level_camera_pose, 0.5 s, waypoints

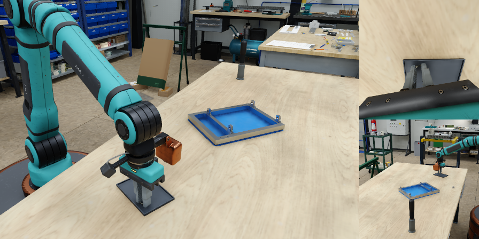R -92 502 548, -1 100 0, -78 -1 62, 14. Base. Camera 518, 0 44 90, 100 0 0
R477626387499600500422499562014 B500500500

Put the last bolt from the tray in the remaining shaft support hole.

R477622387499600500424500565000
